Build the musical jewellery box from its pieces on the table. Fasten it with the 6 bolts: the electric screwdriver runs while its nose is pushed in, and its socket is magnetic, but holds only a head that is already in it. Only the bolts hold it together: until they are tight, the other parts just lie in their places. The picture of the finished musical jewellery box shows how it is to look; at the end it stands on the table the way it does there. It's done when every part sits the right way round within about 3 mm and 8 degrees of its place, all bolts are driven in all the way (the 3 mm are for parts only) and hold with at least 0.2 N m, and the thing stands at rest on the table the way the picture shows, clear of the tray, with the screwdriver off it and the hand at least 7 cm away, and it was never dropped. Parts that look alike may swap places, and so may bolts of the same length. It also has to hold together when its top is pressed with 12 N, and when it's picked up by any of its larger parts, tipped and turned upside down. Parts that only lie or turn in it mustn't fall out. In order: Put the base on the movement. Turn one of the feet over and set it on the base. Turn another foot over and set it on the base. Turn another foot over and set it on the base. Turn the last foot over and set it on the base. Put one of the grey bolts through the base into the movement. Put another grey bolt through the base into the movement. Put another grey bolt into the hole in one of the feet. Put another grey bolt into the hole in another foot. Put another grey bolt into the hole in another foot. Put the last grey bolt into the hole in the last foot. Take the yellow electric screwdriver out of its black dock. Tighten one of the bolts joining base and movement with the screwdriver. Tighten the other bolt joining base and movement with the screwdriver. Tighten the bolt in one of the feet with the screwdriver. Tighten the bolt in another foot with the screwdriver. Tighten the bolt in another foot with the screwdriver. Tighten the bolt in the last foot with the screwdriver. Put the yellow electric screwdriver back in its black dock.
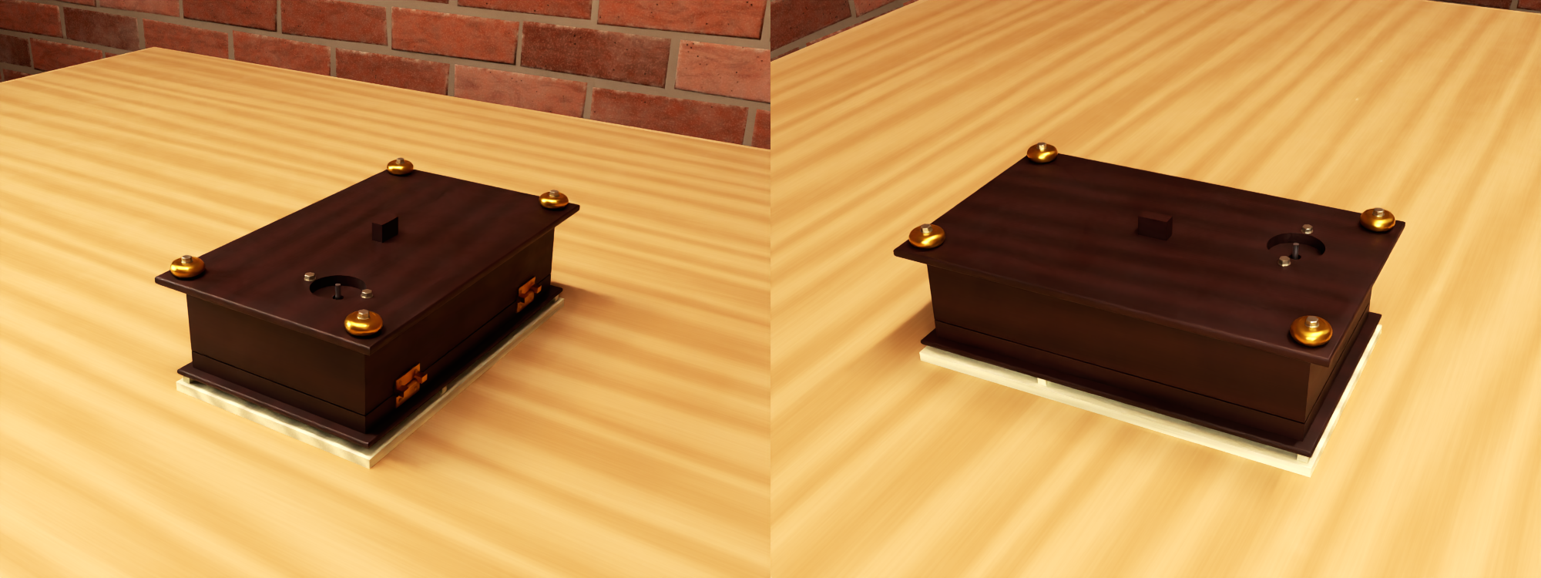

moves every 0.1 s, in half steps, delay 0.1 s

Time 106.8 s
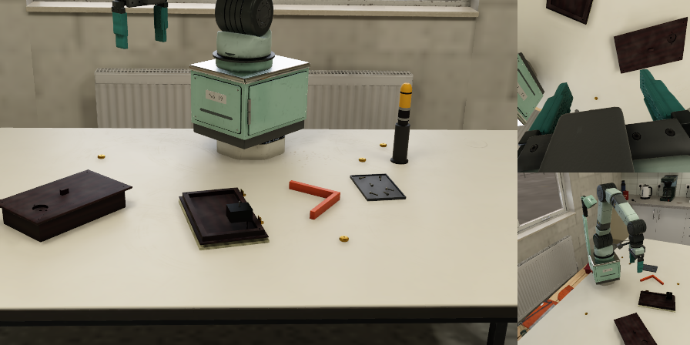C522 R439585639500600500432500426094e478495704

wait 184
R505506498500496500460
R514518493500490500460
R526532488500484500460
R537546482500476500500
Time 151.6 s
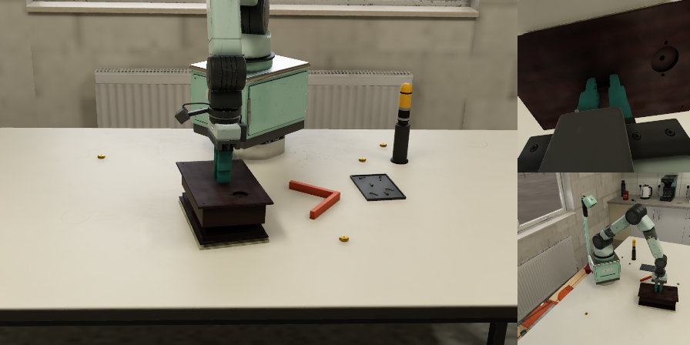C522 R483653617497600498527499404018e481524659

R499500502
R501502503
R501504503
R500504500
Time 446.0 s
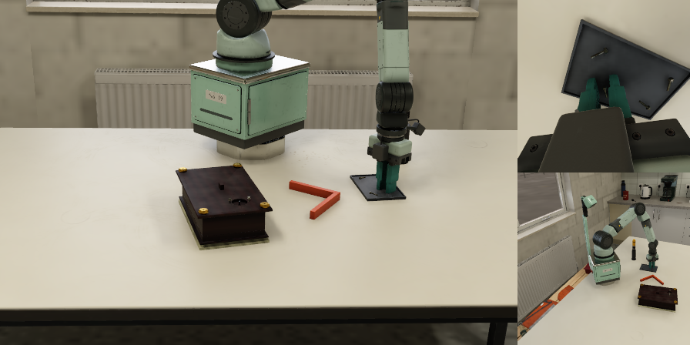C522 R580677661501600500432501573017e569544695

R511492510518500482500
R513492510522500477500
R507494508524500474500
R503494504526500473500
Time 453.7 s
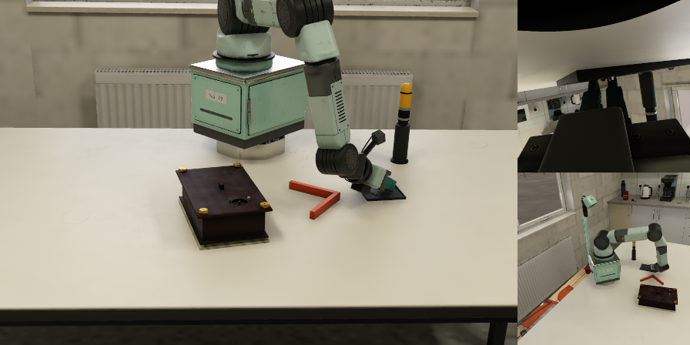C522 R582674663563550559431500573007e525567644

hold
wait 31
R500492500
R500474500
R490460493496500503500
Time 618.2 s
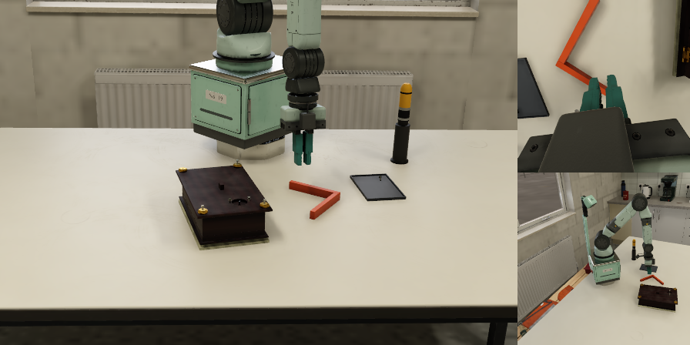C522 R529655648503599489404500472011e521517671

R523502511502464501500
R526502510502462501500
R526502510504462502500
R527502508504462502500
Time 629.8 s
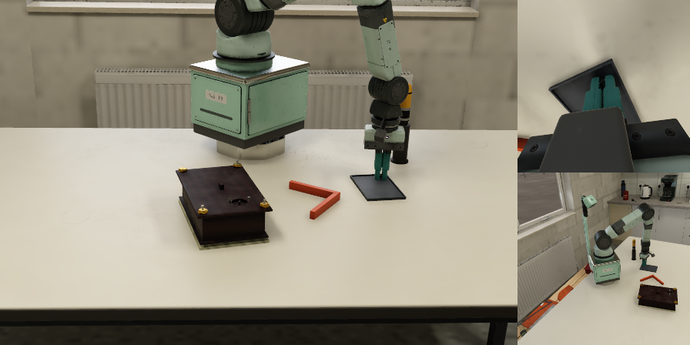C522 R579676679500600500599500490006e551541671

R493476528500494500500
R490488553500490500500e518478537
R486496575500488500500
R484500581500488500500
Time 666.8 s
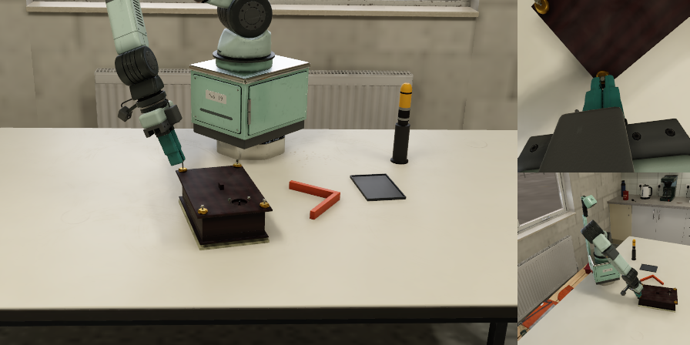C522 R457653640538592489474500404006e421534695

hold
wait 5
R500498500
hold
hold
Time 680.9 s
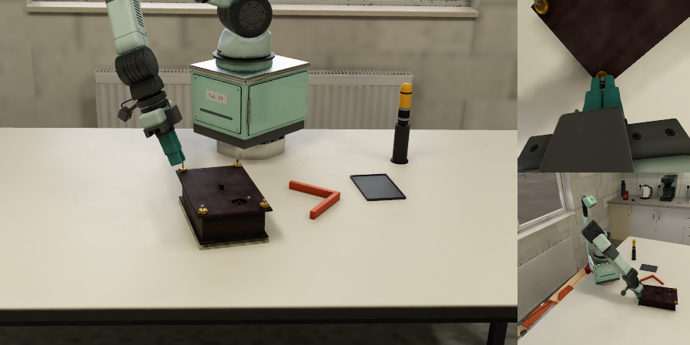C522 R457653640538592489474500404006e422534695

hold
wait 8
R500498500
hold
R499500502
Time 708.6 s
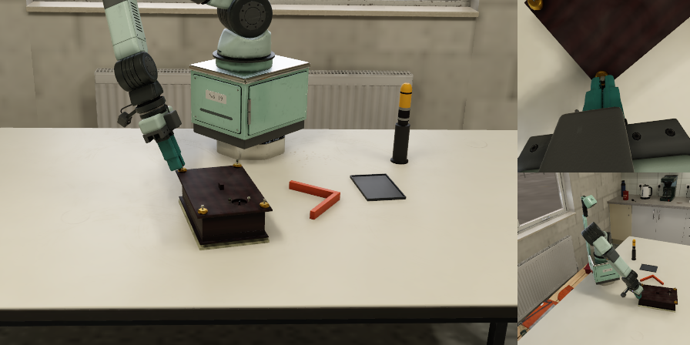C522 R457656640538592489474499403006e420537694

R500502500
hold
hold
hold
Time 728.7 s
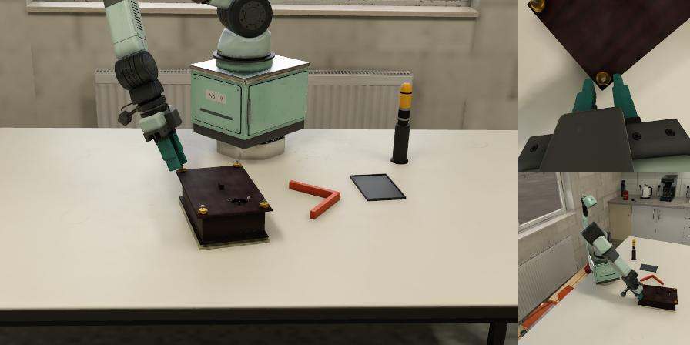C522 R457655640539592489474500404026e421536694

R578476484504516515500
R592482484506518516500
R595482486506520516500
R601480493507520514500
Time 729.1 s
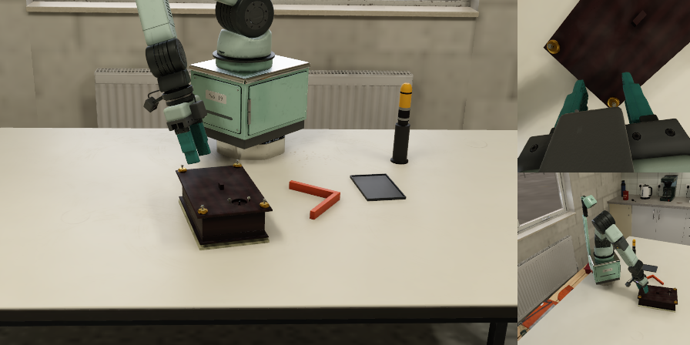C522 R472649638529595489464500407050e439523683

R604476501507520514500
R601476511507522512500
R600476519506522510500
R599476525506522510500
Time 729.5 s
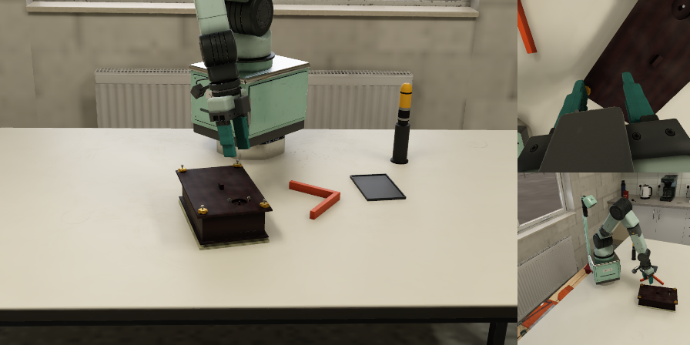C522 R493644638517598490450500413050e468512674

R599478529505524509500
R599478534505524507500
R601476535506522505500
R601474539505522504500
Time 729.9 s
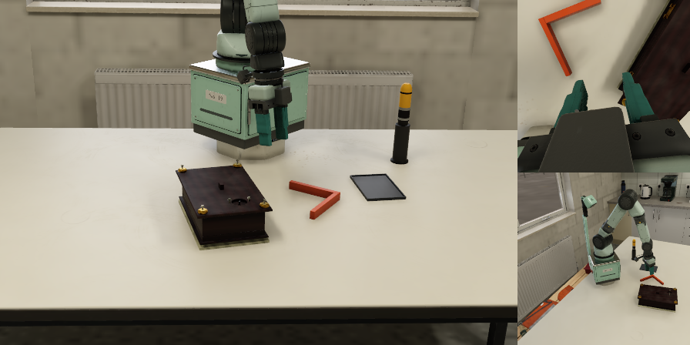C522 R514639643510599491436499423050e494506677

R596474541505524504500
R591476541505524503500
R590478543504522502500
R589480547504522502500
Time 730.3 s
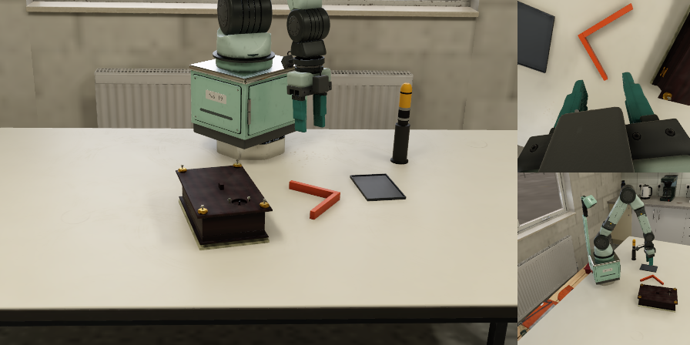C522 R534634652506600493424500435050e511503687

R589478551504524502500
R589476551505524503500
R589478551505522503500
R589478556504522502500
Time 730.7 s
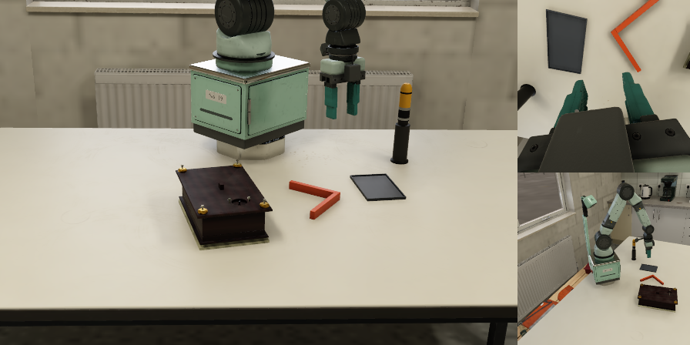C522 R553629662503600496414500449050e522501697

R588476562504524502500
R584472565504524502500
R580472569504522500500
R576474574503522499500
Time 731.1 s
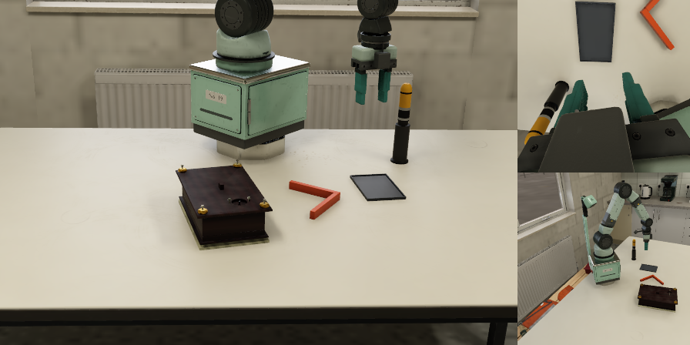C522 R569625673501600498407500463050e529501706

R568478577503522499500
R561480582502522501500
R558480587502522501500
R554480590500520500500
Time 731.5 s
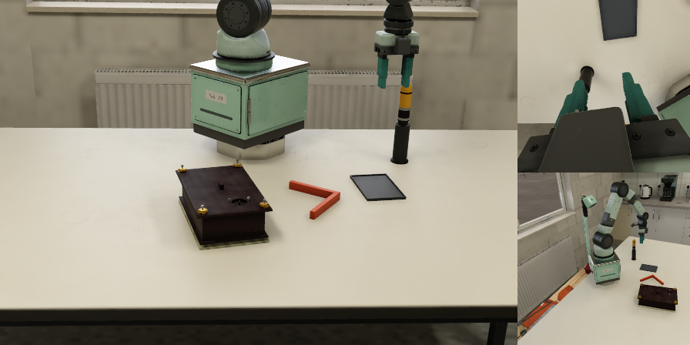C522 R586619691500600500402500480050e534502715

R548484589501518498500
R540494579501516498500
R529506560500514500500
R517520535
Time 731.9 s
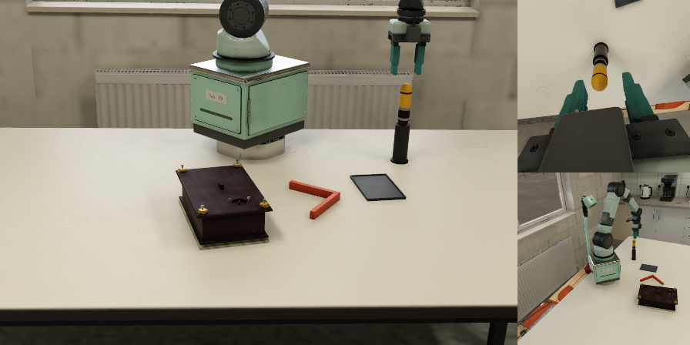C522 R596616709501600500400501494050e537502723

R506526512
R501520503
hold
hold
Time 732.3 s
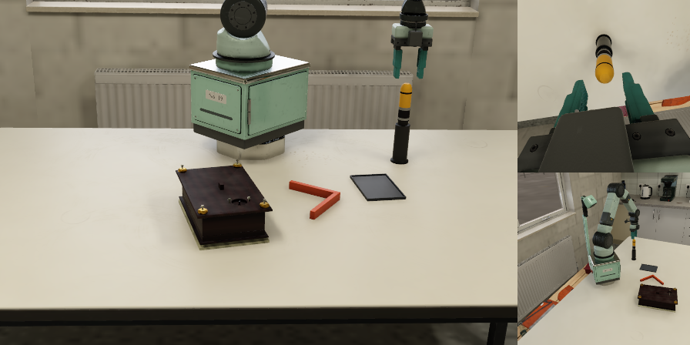C522 R598620714500600500400500497050e541504725

hold
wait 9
R498514499
R498534499
R498552499
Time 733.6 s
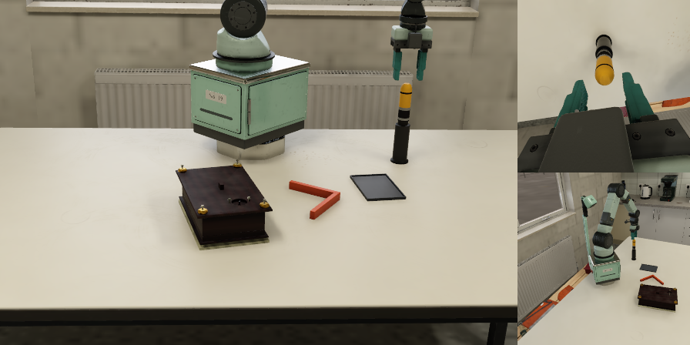C522 R598622714500600500400500497050e541505725

R498562499
R498568499
R498564499
R500552500
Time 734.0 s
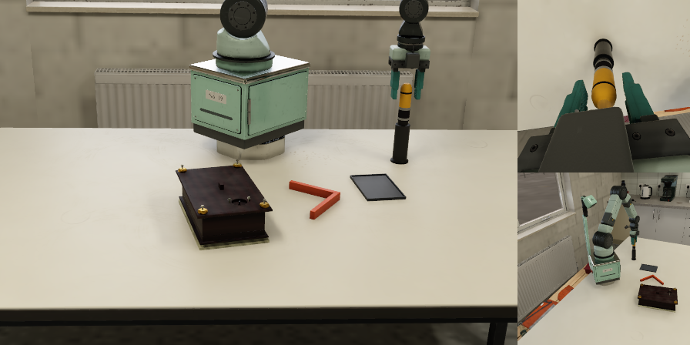C522 R598635714500600500400500497050e549510724

R500540500
R500524500
hold
hold
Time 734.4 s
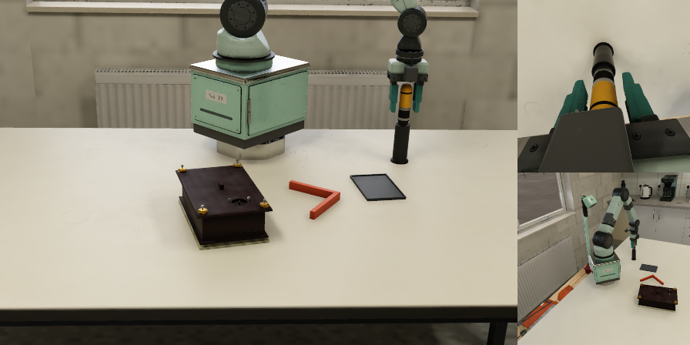C522 R598642713500600500400500497050e554515723

R500500500500500500460
R500500500500500500460
R500500500500500500460
R500500500500500500461
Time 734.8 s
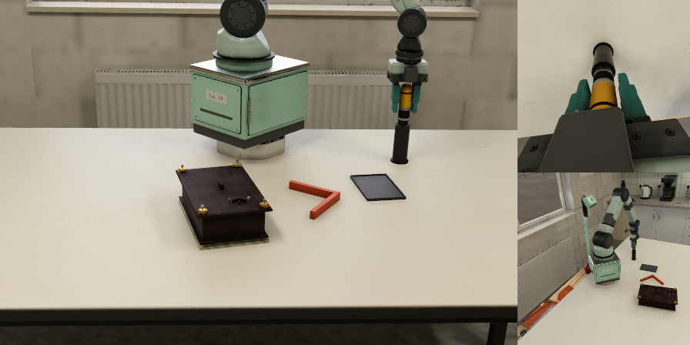C522 R598643713500600500400500497039e554515723

hold
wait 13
R499494502
R500478500
R500456500
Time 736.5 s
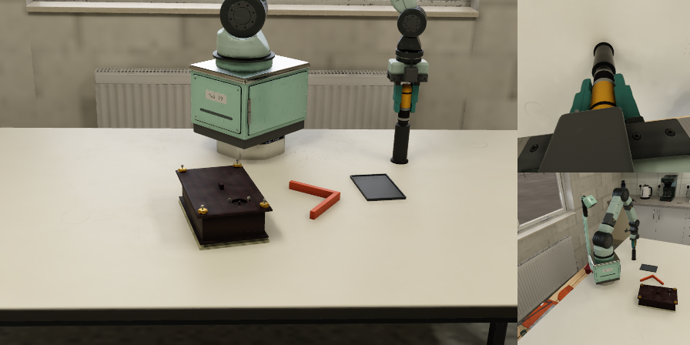C522 R598642713501600500400501497030e554515723

R501438498
R503430499
R503422499
R501416498
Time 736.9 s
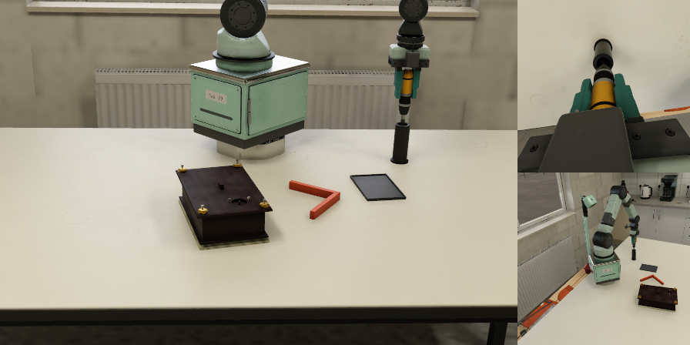C522 R598631713500600500400500497030e547509724

R495408493
R482408482
R459444456
R439480433
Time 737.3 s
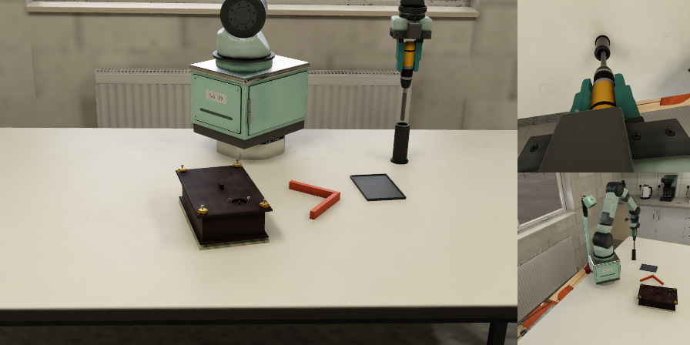C522 R596612712500600500400500497030e535501725

R429500417
R428502415
R428500415
R429500417
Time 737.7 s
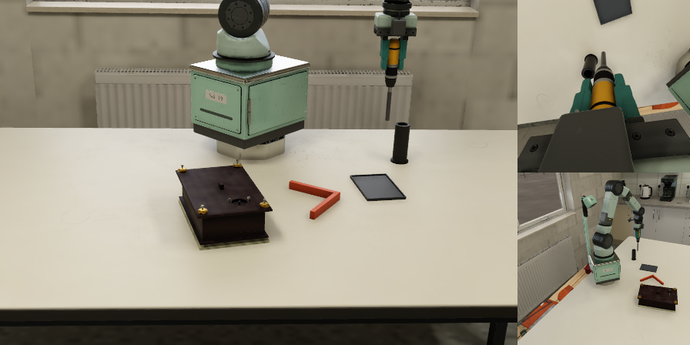C522 R584610698501600500400501497030e526497720

R430502418
R427504416
R426502414
R425500416
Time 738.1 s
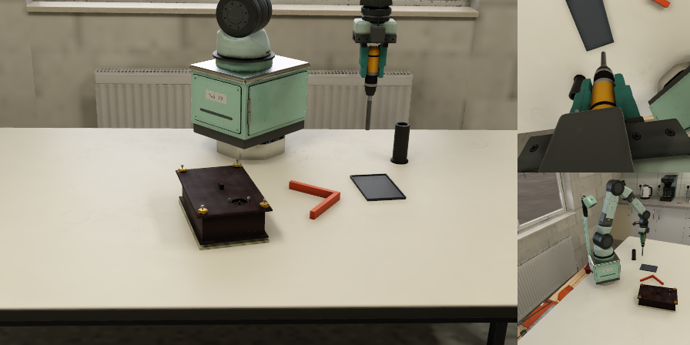C522 R567611678501600500400501497030e520496714

R430498420
R430500420
R432500419
R430500415
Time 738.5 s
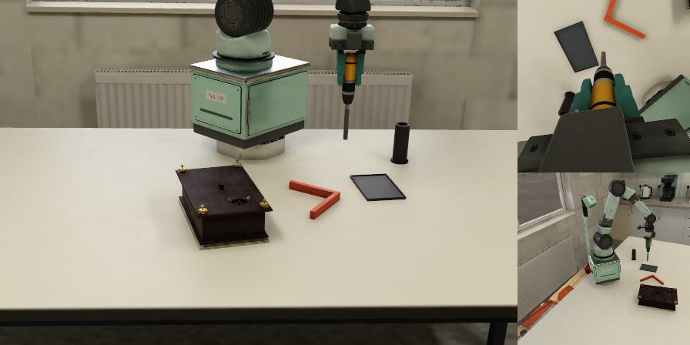C522 R552611661500600500400500497030e517496708

R430500418
R427500416
R426498414
R426500414
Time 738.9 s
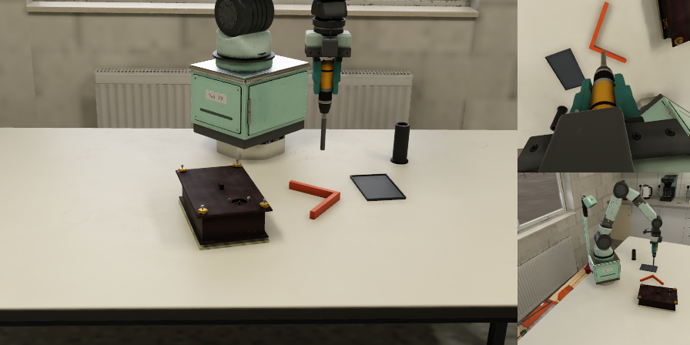C522 R537612643500600500400500497030e515498700

R428502415
R430504415
R431504416
R431502416
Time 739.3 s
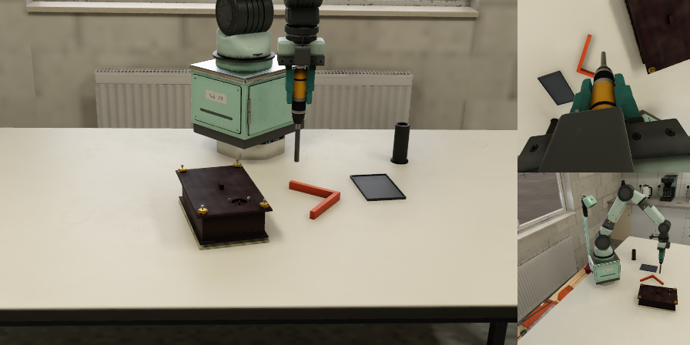C522 R523612627500600500400500497030e513502688

R428500415
R430500418
R438504426
R443508433
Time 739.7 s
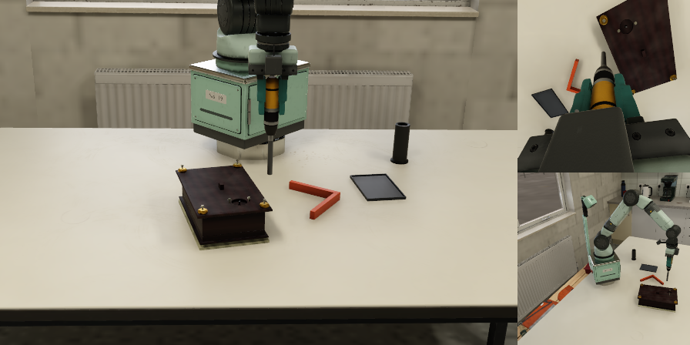C522 R507613607500600500400500497030e509509676

R463518458
R484526483
R496518498
hold
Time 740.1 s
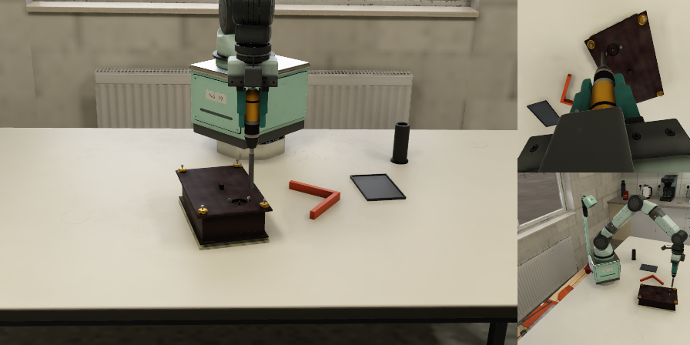C522 R499616598500600499400500497030e506515667

hold
hold
hold
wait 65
R499504502
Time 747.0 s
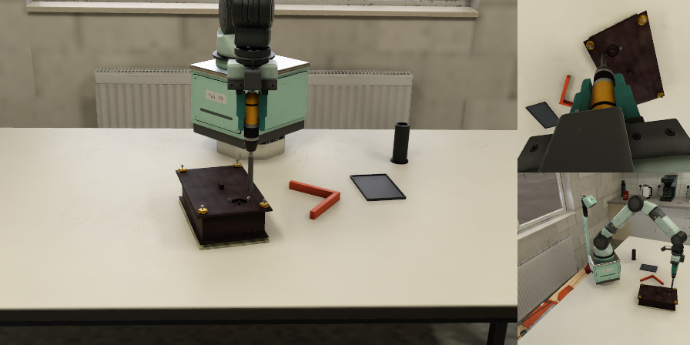C522 R498617598500600499400500497030e506515667

R498512510
R496518513
R497518512
R499514506
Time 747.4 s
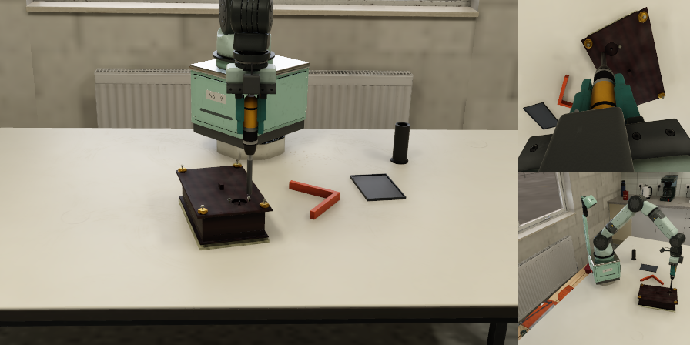C522 R498620600500600499400500497030e506515667

R500510504
R501506503
hold
R501504503
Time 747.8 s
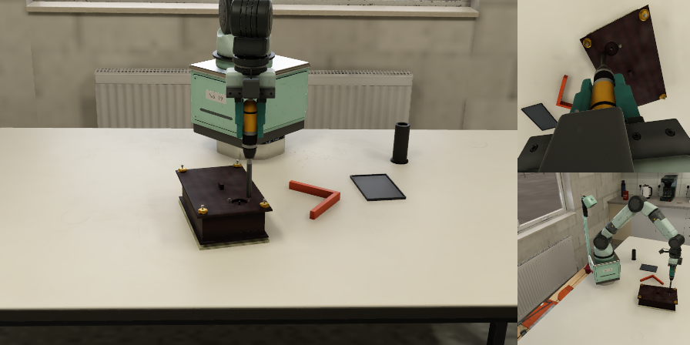C522 R498622601500600499400500497030e506516667

hold
R500502500
hold
hold
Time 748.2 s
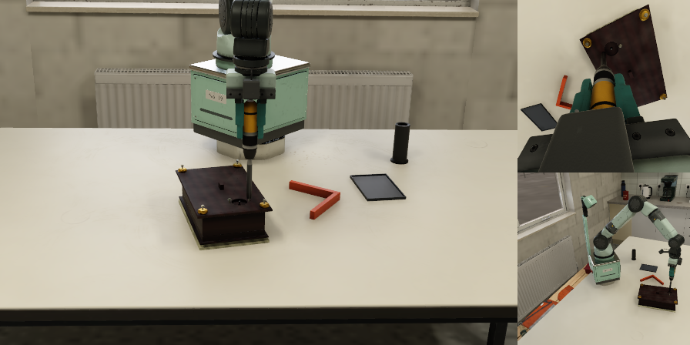C522 R498623601500600499400500497030e506516667

hold
hold
hold
hold
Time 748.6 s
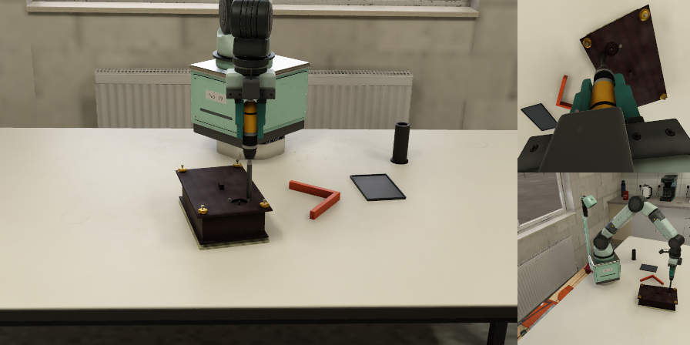C522 R498623601500600499400500497030e506516667

hold
hold
hold
hold
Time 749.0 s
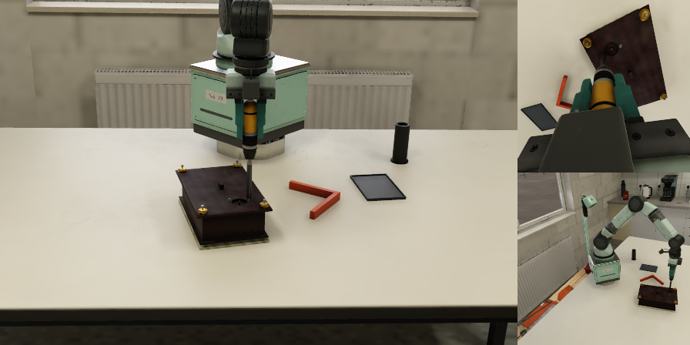C522 R498623601500600499400500497030e506516667

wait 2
R499502502
R499506502
R499508502
R499510502
hold
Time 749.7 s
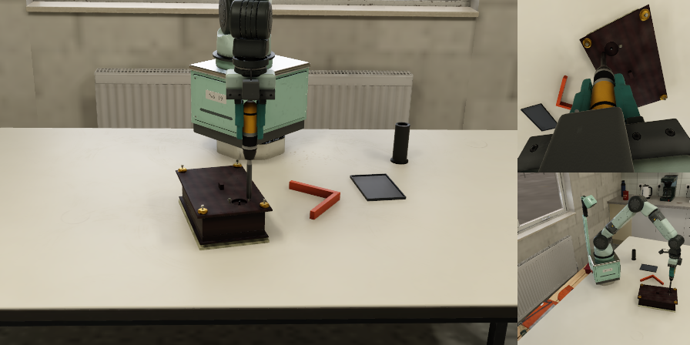C522 R498623601500600499400500497030e506516667

R499508502
R499510502
hold
hold
